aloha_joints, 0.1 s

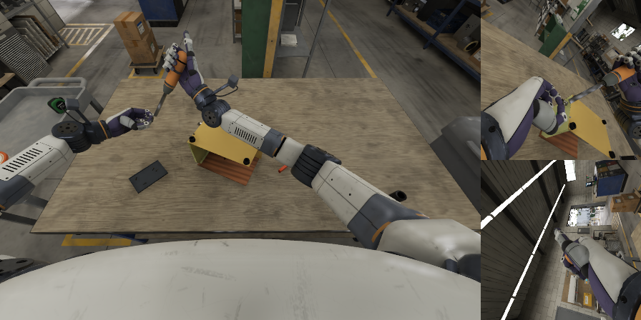R joints 53 -2 -65 68 63 29 105, 615 207 493, -6 67 74, 99 15 -6, 0, tips 67 95 79, 21 41 78, 5 37 73, -11 33 70, -29 44 75. L joints 20 68 -33 92 144 -34 4, 556 298 280, 6 -96 -26, -98 -10 15, 0, tips 18 -41 106, 19 -53 107, 7 -45 63, -10 -43 56, -22 -42 51. Torso joints 782. Base. Head 0 58. Camera 119 0 719, 53 0 -85, 0 -100 0
[0.343, 1.189, -0.582, 1.603, 2.509, -0.592, 0.078, 0.00, 0.018, -0.041, 0.106, 0.019, -0.053, 0.107, 0.007, -0.045, 0.063, -0.010, -0.043, 0.056, -0.022, -0.042, 0.051, 0.924, -0.033, -1.133, 1.195, 1.104, 0.505, 1.834, 0.00, 0.067, 0.095, 0.079, 0.021, 0.041, 0.078, 0.005, 0.037, 0.073, -0.011, 0.033, 0.070, -0.029, 0.044, 0.075, 0.782, 0.000, 0.000, 0.000, -0.001, 1.011]

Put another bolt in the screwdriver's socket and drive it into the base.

[0.342, 1.190, -0.581, 1.604, 2.510, -0.592, 0.078, 0.00, 0.019, -0.045, 0.104, 0.020, -0.048, 0.104, 0.007, -0.044, 0.063, -0.010, -0.042, 0.056, -0.021, -0.042, 0.051, 0.922, -0.033, -1.130, 1.200, 1.107, 0.500, 1.829, 0.00, 0.064, 0.096, 0.080, 0.021, 0.041, 0.073, 0.005, 0.038, 0.068, -0.011, 0.035, 0.065, -0.029, 0.043, 0.072, 0.782, 0.000, 0.000, 0.000, -0.002, 1.011]
